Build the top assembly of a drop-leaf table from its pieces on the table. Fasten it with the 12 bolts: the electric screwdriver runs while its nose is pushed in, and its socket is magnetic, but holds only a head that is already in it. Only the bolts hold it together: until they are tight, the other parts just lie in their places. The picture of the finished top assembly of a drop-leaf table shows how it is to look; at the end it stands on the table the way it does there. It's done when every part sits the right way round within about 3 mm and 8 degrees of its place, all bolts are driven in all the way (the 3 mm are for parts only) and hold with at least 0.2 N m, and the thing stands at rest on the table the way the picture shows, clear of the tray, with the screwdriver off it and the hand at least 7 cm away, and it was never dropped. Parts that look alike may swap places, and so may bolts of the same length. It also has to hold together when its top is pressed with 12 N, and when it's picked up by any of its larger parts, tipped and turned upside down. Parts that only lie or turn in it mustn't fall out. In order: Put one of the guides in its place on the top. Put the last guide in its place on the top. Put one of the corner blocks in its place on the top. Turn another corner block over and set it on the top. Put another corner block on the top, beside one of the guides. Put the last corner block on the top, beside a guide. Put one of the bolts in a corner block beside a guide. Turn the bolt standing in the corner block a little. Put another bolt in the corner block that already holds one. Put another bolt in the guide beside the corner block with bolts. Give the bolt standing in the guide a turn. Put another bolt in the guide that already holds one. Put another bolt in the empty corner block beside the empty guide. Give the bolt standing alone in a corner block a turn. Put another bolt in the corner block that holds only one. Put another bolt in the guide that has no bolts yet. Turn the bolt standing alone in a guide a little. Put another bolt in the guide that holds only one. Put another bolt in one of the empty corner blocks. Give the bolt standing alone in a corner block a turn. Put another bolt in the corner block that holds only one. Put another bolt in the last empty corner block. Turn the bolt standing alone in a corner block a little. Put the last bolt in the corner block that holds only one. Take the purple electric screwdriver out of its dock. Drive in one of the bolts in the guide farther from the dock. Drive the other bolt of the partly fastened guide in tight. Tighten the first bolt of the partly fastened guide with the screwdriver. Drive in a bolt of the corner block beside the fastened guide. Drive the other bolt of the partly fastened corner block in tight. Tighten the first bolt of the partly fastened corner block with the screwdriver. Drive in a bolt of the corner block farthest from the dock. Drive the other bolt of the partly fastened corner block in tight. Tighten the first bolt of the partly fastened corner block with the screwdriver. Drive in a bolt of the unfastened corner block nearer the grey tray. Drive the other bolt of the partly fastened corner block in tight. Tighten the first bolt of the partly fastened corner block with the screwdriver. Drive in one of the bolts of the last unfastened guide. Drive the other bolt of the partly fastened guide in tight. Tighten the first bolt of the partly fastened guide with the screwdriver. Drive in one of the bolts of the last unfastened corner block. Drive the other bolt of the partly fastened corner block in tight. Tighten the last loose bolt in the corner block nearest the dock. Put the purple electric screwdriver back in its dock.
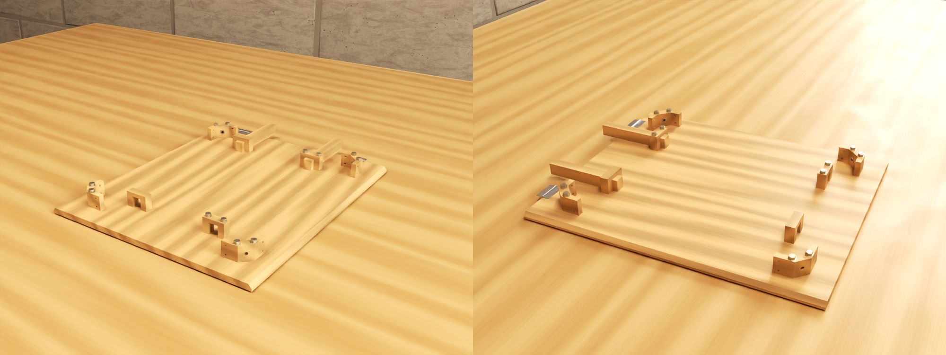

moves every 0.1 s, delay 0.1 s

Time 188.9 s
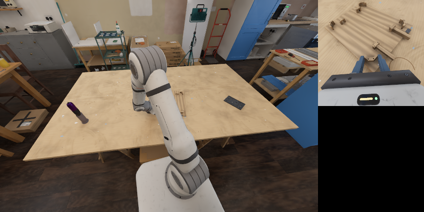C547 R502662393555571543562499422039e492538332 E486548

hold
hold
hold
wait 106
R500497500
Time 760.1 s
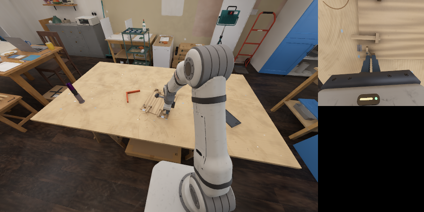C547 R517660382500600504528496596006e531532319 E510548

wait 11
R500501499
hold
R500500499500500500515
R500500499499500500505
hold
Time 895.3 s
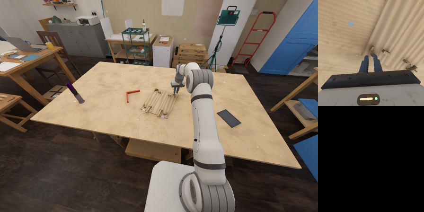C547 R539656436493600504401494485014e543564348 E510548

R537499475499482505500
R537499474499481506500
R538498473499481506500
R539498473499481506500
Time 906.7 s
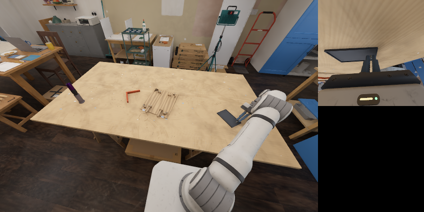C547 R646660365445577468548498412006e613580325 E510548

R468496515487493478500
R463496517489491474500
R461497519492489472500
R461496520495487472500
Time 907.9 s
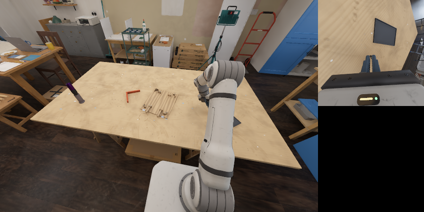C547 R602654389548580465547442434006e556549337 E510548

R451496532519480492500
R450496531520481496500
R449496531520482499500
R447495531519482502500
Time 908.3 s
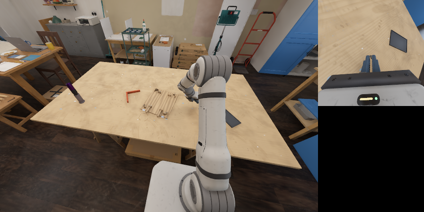C547 R579652404566575506559453435006e542543333 E510548

R446496531518482505500
R446495531518483508500
R446496530516484511500
R448498528514485512500
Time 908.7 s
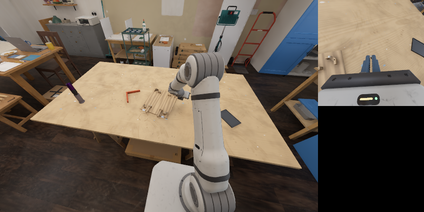C547 R557650416556572541577474442006e534540329 E510548

R452500525511486512500
R464505519508490509500
R480510511504494505500
R494512505502498502500
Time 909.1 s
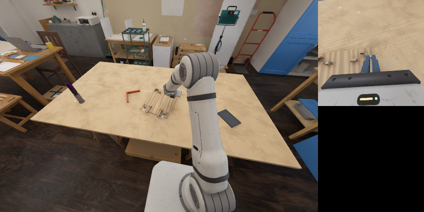C547 R539650425537572559588493454006e530540329 E510548

R500507501
hold
R501499500500500500500
hold
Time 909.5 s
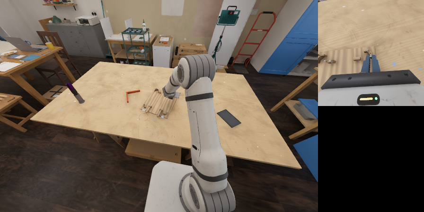C547 R536654427533571562590497456006e529542330 E510548

hold
hold
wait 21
R500500501
R502500504500499501500
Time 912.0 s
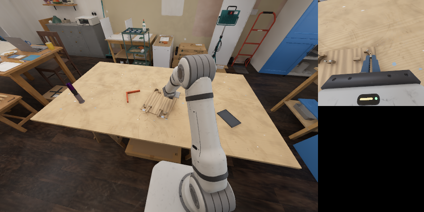C547 R536653427533571562590497456006e529542330 E510548

R504501507501498502500
R505500509501497503500
R503500509501497503500
R502499508501498502500
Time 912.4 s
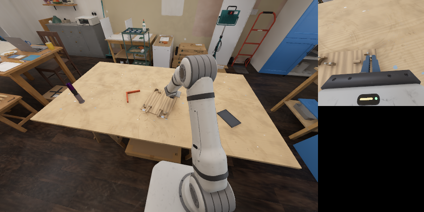C547 R537654430529571564591500459006e531543331 E510548

R502500506501498501500
R501501503
hold
R499502500
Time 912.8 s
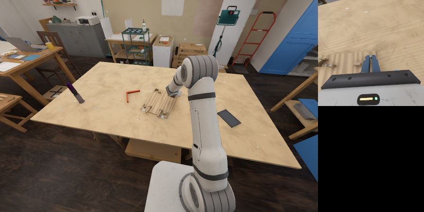C547 R538654432526571565592502461006e532544332 E510548

R499502500
R500503500
hold
R500502499
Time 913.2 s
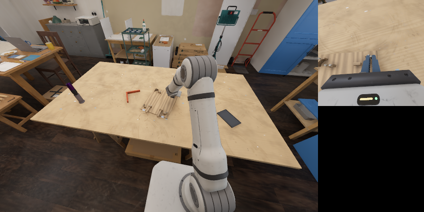C547 R538655432526571565592502461006e532544333 E510548

R500502499
R500503500
hold
R500501500
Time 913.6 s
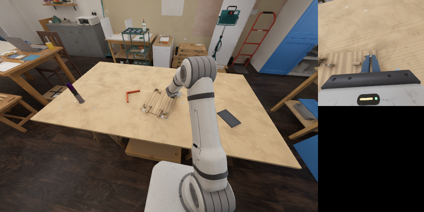C547 R538656432526571565592502461006e532545333 E510548

hold
hold
hold
hold
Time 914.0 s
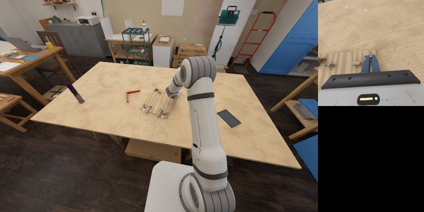C547 R538656432526571565592502461006e532545333 E510548

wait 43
R500501500
R500504500500500500515
R500504500500500500507
hold
hold
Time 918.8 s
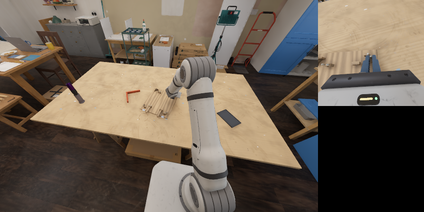C547 R538657432526571565592502461007e532545334 E510548

hold
R500497500
R500494500
R501493500498501501500
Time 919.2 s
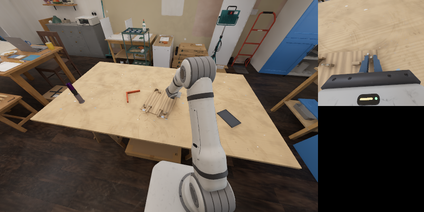C547 R538657432526571565592502461013e532545334 E510548

R500494500495501502500
R500496500491500503500
R500498499489500504500
R500500499488500505500
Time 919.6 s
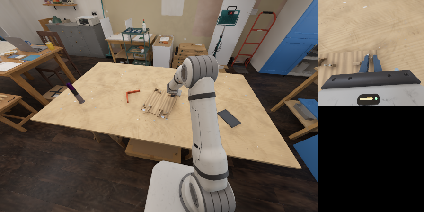C547 R538655432524577559592501460013e533544333 E510548

R500501500486500506500
R500501500485500507500
R499501499484500507500
R499501498483500507500
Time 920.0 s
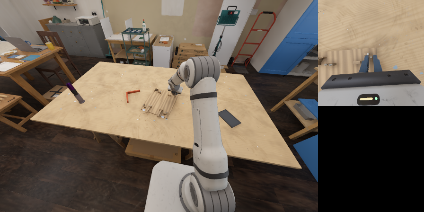C547 R538655433519587545591501460013e535545334 E510548

R499501499482500508500
R499501499482500508500
R499501499482500507500
R499500499483500507500
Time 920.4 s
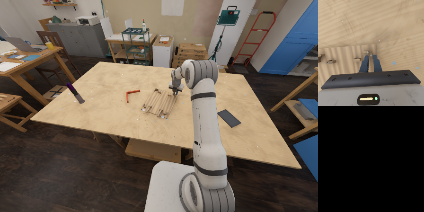C547 R538656432508598520591500459013e538551339 E510548

R499500500485500506500
R500501500489500505500
R500501500494500503500
hold
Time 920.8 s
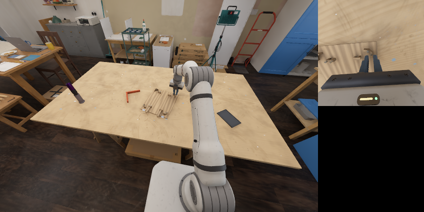C547 R537656432501600502591500459013e540559345 E510548

R500499499
hold
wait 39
R500501500
R500505499499500500500
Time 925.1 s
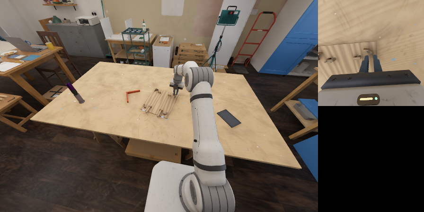C547 R538656432500600500591500459013e541560346 E510548

R500507499
R500507500
R500505500
R500504500
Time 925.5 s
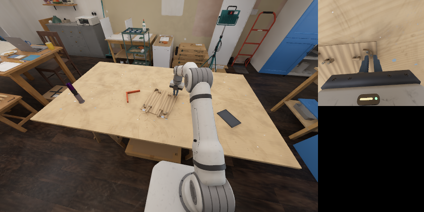C547 R538658432500600499591500459013e541562347 E510548

hold
hold
R500500500500500500487
hold
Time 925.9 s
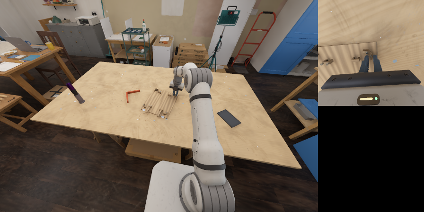C547 R538659432500600499591500459013e541562347 E510548

hold
hold
hold
hold
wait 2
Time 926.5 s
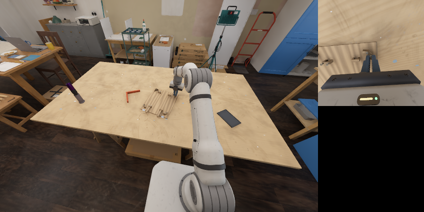C547 R538660432500600499591500459006e541562347 E510548

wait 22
R501499500501500501500
R502499500502500501500
R502500500502500501500
R500501500
hold
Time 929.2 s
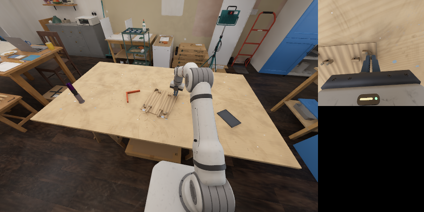C547 R538659432499600501591502459006e541561347 E510548

R500501500
R500501500
R499501500
R499500500
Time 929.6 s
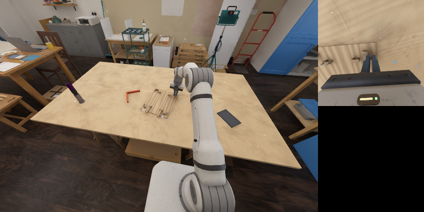C547 R538660432499600501591502459006e541561347 E510548

hold
R500500499
hold
hold
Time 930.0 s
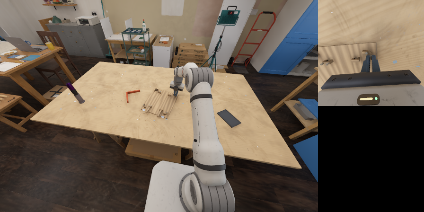C547 R538660432499600502591502459006e541561346 E510548

R501500500
hold
R501501501
R500501501
R499501501
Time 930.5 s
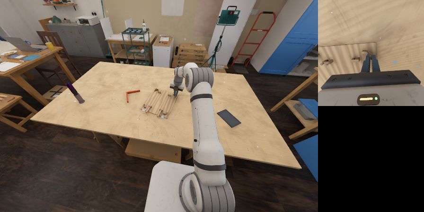C547 R538660432499600501591502459006e541561347 E510548

hold
R499501500
hold
R499501499
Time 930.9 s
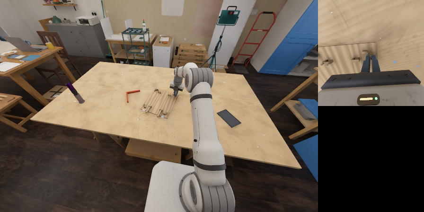C547 R538660432499600501591501459006e541561347 E510548

R500501499
R501501499
hold
R502501500
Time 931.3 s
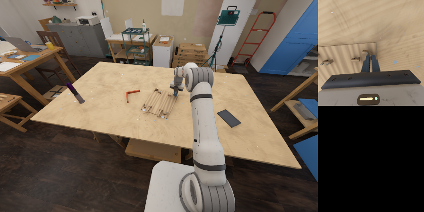C547 R538660432499600502591502459006e541561346 E510548

R501501501
hold
R500501501
R500501500
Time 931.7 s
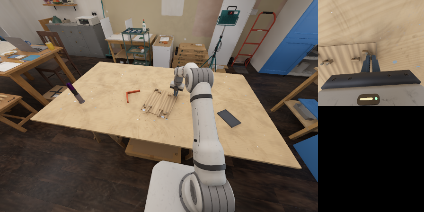C547 R538660432498600501591502459006e541561347 E510548

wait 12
R500500500
hold
hold
R500500500500500500514
R500500500500500500505
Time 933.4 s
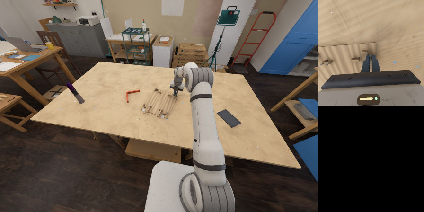C547 R538660432499600501591502459006e541561347 E510548

hold
hold
hold
hold
